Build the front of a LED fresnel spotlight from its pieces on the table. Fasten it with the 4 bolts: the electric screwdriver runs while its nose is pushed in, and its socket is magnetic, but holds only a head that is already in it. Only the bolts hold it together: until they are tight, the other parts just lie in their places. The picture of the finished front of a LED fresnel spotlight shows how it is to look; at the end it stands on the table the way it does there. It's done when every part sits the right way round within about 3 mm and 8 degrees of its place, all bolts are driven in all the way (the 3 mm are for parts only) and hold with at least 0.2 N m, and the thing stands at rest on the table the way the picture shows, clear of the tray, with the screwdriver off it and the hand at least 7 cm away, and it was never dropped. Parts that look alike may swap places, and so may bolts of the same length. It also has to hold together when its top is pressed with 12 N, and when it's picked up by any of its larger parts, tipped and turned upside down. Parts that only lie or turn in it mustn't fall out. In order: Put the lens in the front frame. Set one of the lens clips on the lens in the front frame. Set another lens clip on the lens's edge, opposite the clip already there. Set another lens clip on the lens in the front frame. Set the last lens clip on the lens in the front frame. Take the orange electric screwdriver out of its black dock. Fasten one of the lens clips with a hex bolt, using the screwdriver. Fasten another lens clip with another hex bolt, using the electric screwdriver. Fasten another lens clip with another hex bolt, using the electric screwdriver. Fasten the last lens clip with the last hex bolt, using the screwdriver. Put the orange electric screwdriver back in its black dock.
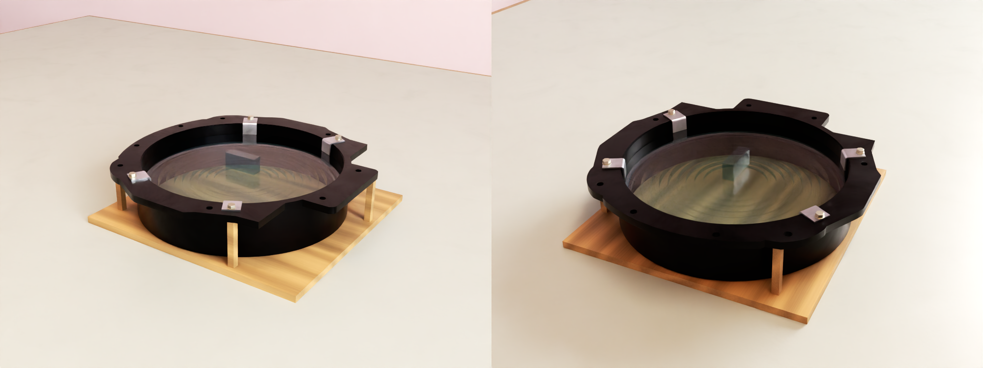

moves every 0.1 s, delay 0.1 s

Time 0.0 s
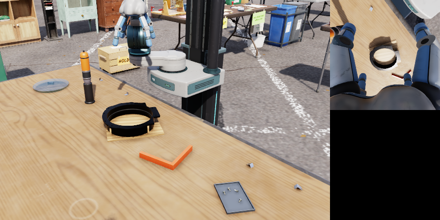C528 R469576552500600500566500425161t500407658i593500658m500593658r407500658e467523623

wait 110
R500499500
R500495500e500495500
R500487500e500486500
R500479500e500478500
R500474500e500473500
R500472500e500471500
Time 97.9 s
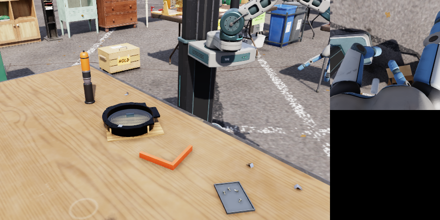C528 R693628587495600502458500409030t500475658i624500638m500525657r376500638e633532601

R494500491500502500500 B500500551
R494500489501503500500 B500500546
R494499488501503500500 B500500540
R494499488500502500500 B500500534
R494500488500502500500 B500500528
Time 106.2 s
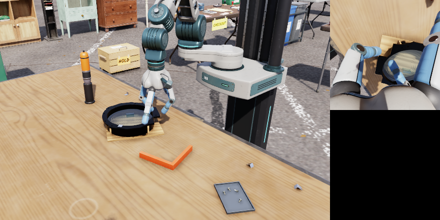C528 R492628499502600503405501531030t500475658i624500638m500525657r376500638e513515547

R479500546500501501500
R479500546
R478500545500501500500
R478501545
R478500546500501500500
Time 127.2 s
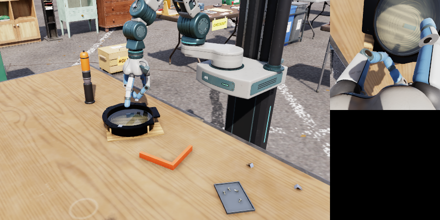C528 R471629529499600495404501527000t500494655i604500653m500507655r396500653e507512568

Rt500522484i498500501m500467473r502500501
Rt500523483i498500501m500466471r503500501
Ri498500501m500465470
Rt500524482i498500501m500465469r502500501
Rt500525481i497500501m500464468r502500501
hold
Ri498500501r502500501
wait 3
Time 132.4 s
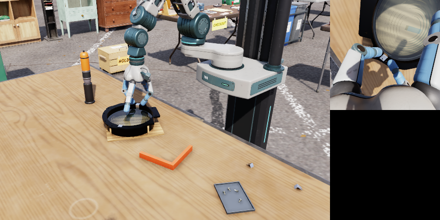C528 R471635529499600495404500527025t500478657i619500642m500522657r379500641e505514565

Rt500497501m500503501
Rt500497501m500504501
hold
R500499500t500497501
R500495501m500503501
R501491502t500500501m500500501
R502487505t500502500m500499500
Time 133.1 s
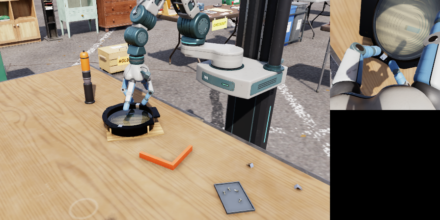C528 R471635529499600495404500527034t500474658i624500639m500526658r376500638e505514565

R503485508
R503487508t500501499m500499499
R502491506
R501496503m500499500
hold
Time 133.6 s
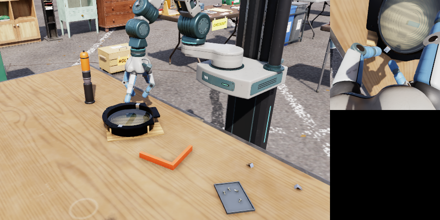C528 R472628532498600495404500527031t500475657i624500638m500525657r376500638e509511571

hold
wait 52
R500500500500500499500
R502502497501500497500
R504505495501500496500
R505508493501500495500
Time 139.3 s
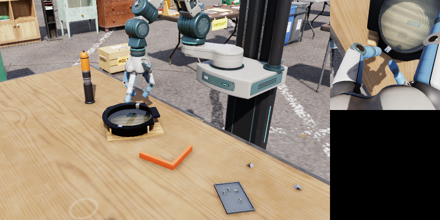C528 R473628532501600495404502527030t500475657i624500638m500524658r376500638e509511570

R506509493501500494500
R506509493501500495500
R505508494501499496500
R503506497
R501504499500500499500
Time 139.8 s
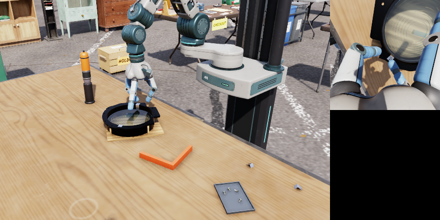C528 R476633529509600498404510526030t500475657i624500638m500524658r376500638e504514565

R500503500
R500503499
R500503499
R500503500
hold
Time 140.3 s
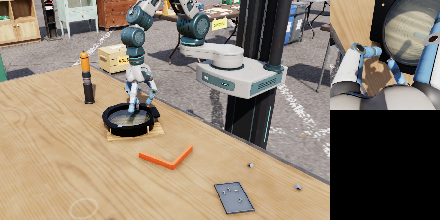C528 R476634528510599498404511526030t500475657i624500638m500524658r376500638e503515563

R501502501m500501500
R502502501500500499500
hold
R502501501m500502501
Rm500503501
R503501501
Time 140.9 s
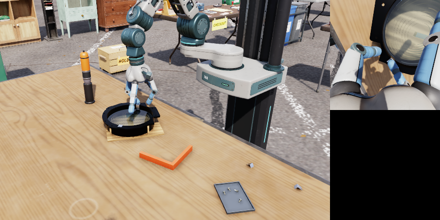C528 R477635528511599498404511526029t500475657i624500638m500523657r376500638e503515563

hold
R502501501m500503502
R502501501
hold
R501500500
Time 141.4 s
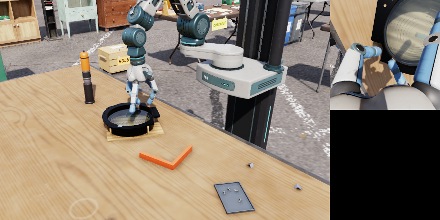C528 R477635529510599497404511526031t500475657i624500638m500525657r376500638e503515564

R501498500
R500496501
R498494502500500501500m500499500
R496492503500500502500
R494492504501500503500m500498499
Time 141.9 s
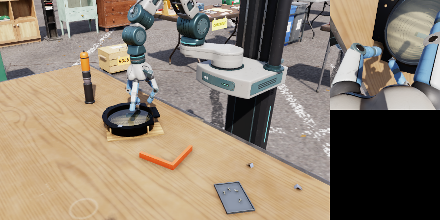C528 R477633529510599498404510526032t500475657i624500638m500526658r376500638e504514565

R492492505502500504500m500499499
R492492505502500505500
R492492505501500505500
R493494504501500503500
R495497502501500502500
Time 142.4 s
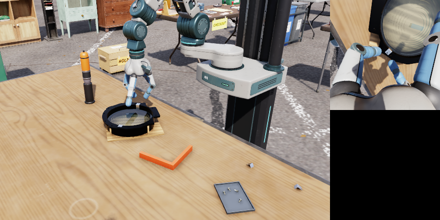C528 R473628531503600499404503526030t500475657i624500638m500524657r376500638e508511567

R498499500
hold
hold
hold
hold
hold
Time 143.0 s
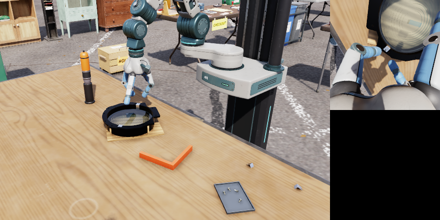C528 R472628532501600500404501526030t500475657i624500638m500524657r376500638e508511567

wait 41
R501499499
R508499492500497500500
R517500482500494500500
R526500473500490500500
R531500468500488500500
R533499465500487500500
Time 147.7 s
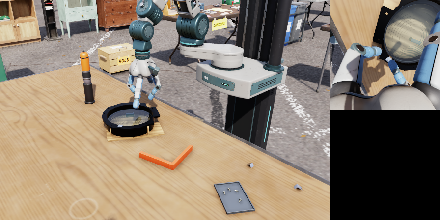C528 R480628523501600500401501515030t500475657i624500638m500525657r376500638e510510564

R533499464500487500500
R534500464500487500500e511503481
R535501465500487500500
R535500465500487500500
R534501463500487499500
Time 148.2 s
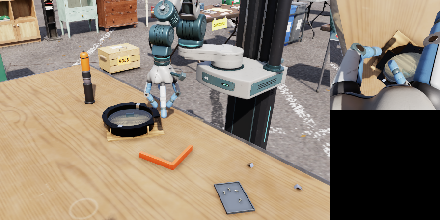C528 R499627505500600501400500491030t500475657i624500638m500525657r376500638e517511553

R534501463500487499500
R533501465499487500500
R533501465499487500500
R532501465500487500500
R533499464500487500500
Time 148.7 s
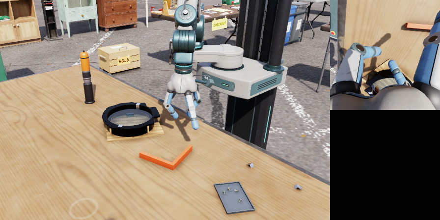C528 R517628485500600501406500467030t500475657i624500638m500525657r376500638e523513539

R534499464499487500500
R534501465499487500500
R533504465500487499500e514513473
R533507465500487499500
R532509466499486500500
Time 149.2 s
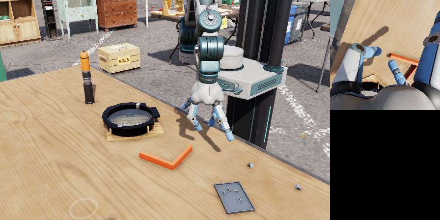C528 R534629468500600501415501447030t500475657i624500638m500525657r376500638e531518523

R533510467499487500500
R533512466500487500500
R531512467500487500500
R529511469499488500500
R523508476499491500500
